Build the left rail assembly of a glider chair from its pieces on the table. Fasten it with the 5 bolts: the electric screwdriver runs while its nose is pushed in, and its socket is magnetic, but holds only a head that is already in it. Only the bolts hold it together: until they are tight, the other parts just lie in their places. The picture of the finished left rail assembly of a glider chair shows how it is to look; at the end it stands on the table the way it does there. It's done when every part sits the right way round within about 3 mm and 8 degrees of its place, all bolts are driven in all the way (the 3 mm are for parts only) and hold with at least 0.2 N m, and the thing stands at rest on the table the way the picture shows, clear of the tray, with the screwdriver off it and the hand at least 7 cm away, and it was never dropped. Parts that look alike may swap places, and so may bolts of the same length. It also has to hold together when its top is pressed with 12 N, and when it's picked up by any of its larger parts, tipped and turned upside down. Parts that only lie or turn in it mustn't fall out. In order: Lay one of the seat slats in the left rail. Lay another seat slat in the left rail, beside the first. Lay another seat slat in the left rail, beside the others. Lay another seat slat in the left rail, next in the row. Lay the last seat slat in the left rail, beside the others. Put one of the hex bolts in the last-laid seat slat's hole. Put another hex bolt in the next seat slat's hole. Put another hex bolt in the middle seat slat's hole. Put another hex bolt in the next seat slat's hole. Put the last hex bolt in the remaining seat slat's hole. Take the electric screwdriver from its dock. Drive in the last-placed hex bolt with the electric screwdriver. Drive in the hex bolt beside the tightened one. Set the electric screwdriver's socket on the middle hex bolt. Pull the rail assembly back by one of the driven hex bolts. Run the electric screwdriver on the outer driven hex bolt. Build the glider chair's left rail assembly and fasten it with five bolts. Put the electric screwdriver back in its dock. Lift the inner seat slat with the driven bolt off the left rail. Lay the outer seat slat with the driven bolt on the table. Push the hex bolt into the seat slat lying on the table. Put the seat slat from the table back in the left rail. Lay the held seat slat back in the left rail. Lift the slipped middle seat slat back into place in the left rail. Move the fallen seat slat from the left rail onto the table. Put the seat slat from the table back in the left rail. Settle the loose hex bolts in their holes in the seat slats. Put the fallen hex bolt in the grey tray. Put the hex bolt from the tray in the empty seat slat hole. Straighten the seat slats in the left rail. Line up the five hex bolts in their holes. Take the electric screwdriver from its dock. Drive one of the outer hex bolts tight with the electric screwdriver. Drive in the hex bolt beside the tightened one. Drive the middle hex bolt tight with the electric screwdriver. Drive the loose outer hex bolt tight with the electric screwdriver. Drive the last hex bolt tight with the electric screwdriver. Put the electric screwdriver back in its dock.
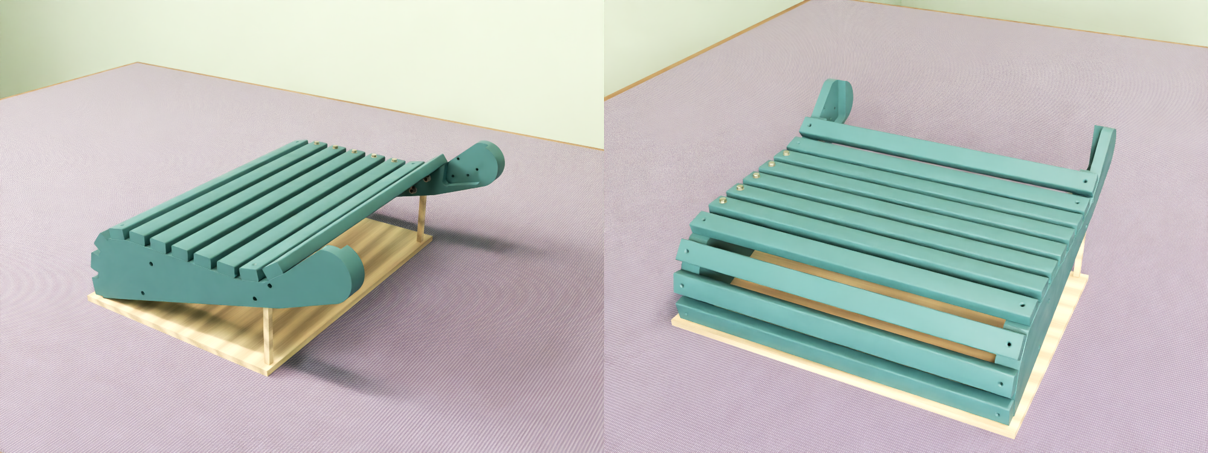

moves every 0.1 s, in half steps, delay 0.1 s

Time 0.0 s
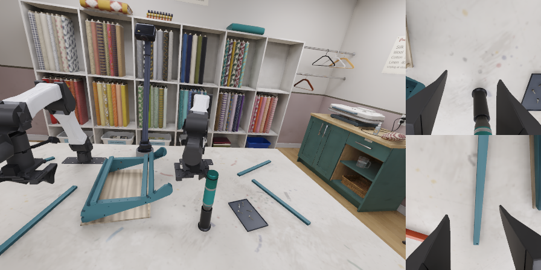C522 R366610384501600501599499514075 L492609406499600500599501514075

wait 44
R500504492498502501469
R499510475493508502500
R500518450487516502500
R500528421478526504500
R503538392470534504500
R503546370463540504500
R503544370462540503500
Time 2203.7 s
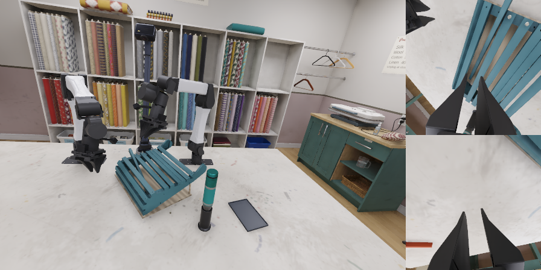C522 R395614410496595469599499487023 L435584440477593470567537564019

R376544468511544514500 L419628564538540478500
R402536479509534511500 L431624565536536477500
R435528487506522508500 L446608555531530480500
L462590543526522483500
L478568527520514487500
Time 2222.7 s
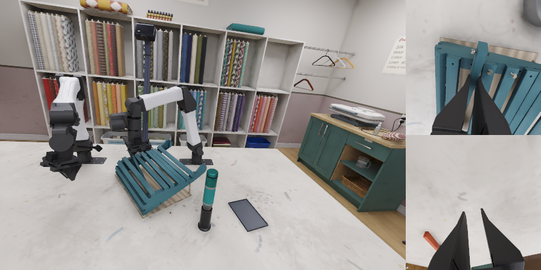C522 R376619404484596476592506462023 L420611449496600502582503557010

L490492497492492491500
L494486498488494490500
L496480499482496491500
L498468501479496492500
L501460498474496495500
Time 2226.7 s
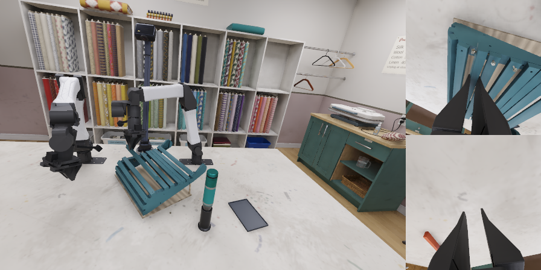C522 R376619404484596477592506462023 L420604449506596471579513560010

hold
hold
hold
hold
hold
hold
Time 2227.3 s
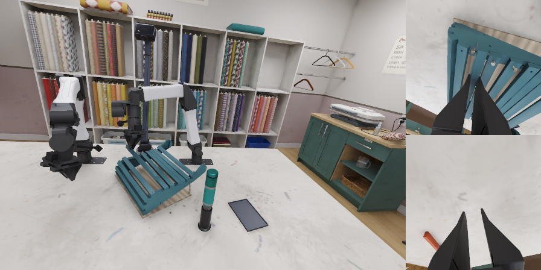C522 R376619404484596477592506462023 L420604449506596471579513560010

hold
hold
hold
hold
hold
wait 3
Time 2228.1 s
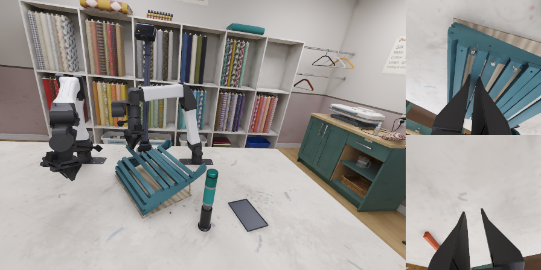C522 R376619404484596477592506462023 L420604449506596471579513560010

hold
hold
hold
hold
hold
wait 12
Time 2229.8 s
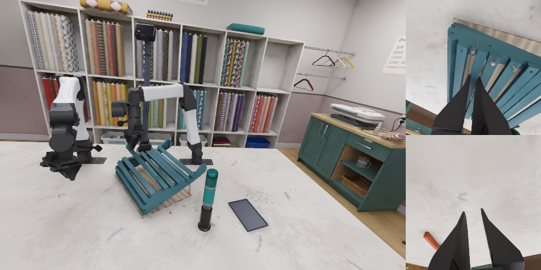C522 R376619404484596477592506462023 L420604449506596471579513560010

L501486496493498504500
L503478497491498508500
L507466496491498510500
L521450492490494512500
R504504501499500502491 L539438480488488513500
R524488511499500496500 L562434460488478511500
R549474525499500489500 L590438441489468509500
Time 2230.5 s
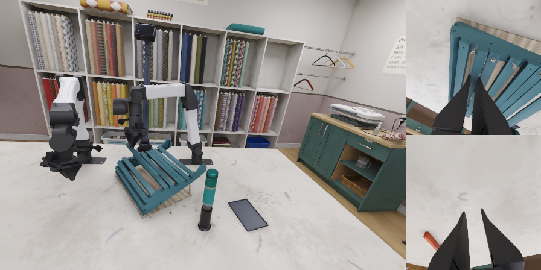C522 R376619404484596477592506462015 L420600449503595469578517560010

R576464547500500485500 L619448420490456505500
R600456571503500482500 L642458415491450502500
R613446590504502478500 L653466418490446497500
R616440603507506475500 L658470424490446497500
R612440614509510476500 L656474425488446499500
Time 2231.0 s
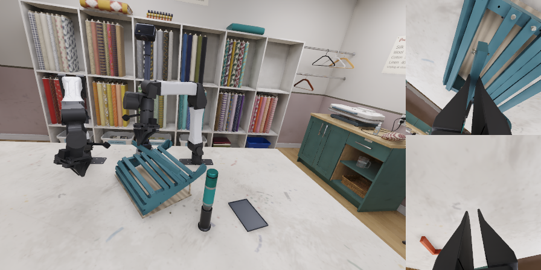C522 R387617411489597477594503466014 L436592437504594466562524574010

R607440625514514475500 L655478427487446500500
R601442632516516475500 L656482429485446502500
R598442635518516474500 L659486434485444500500
R592442633521518473500 L661488441484446499500
R591444631523518471500 L661492447484446499500
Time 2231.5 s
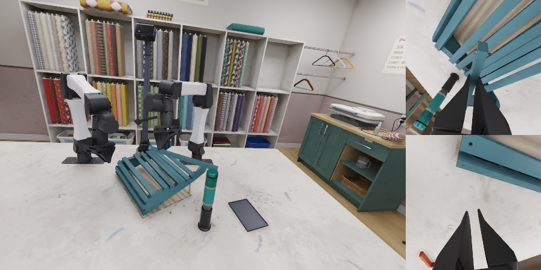C522 R405610430500598482594493467014 L461589425515593465535528589010

R596448626525520472500 L665500457484446499500
R597456618525518472500 L665510465484446497500
R588468599525518478500 L665518471487446496500
R571484577522516488500 L663528479487448494500
R553506547520516497500 L659536484489448495500
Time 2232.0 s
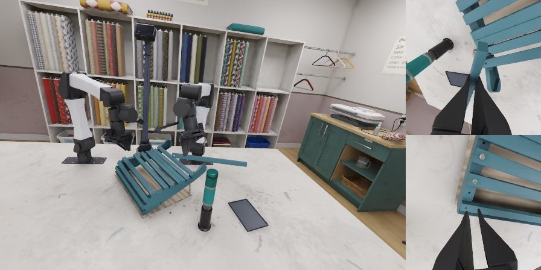C522 R419604450513599492592485463014 L488590418526591467503533594010

R539522524515512505500 L656544494491450495500
R528526510510510507500 L653550505492452498500
R522520504507506506500 L649556517494454498500
R520510504 L642564527498456499500
L635572538502458499500
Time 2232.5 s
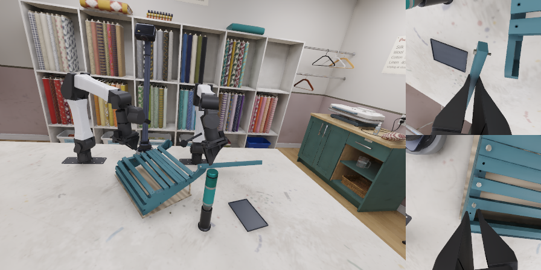C522 R424606455510600499590491456014 L515598419536590478473533591010

L628580548504460499500
L620586558506462500500
L613590571508462502500
L601592576511466505500
L582590568514472508500
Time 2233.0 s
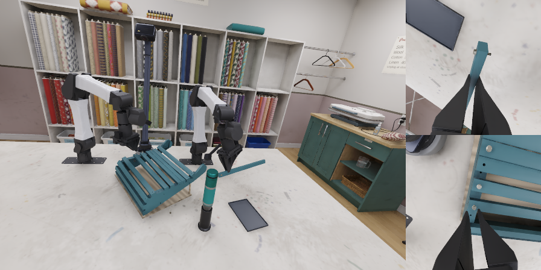C522 R424607456508600500589493456014 L537611429540591492449529581010

L566580553517478513500
L548566529520488516500
L533552510521494521500
L519546499522500523500
L515532492520502523500
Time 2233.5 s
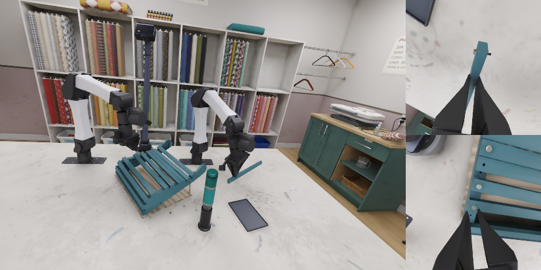C522 R424607456508600500589493456014 L548625440532594509435515575010

L513522491518502518500
L506516500516502515500
L501510504
hold
L501498502
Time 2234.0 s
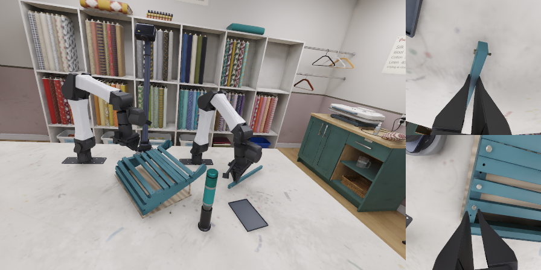C522 R424607456508600500589493456014 L549631439523596518435501576010

hold
hold
hold
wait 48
L504500499501500502509
L501508502503500503500
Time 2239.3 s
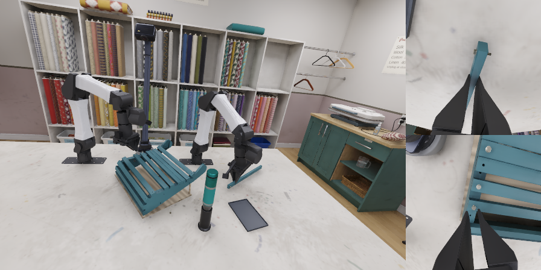C522 R424607456508600500589492456014 L549631439522596520435499576010

L499514504505500504500
L497516503507500504500
L496518505507500504500
L496518505507500504500
L496518507507500504500
